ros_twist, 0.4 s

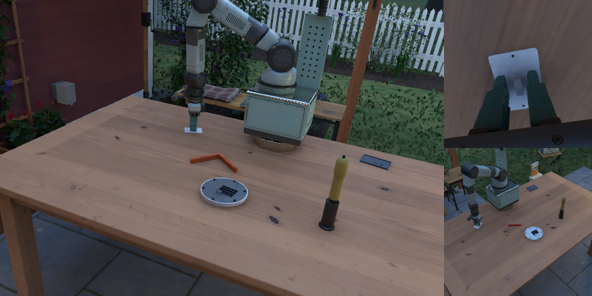R 78 -364 16, 0 0 -100, -87 -50 0, 24. Camera 1514 310 696, -84 -31 -44, -38 92 8

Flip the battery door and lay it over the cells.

twist: {linear: {x: -0.001, y: 0.001, z: -0.001}, angular: {x: 0.00, y: 0.00, z: 0.00}}
gripper: {position: 0.000}
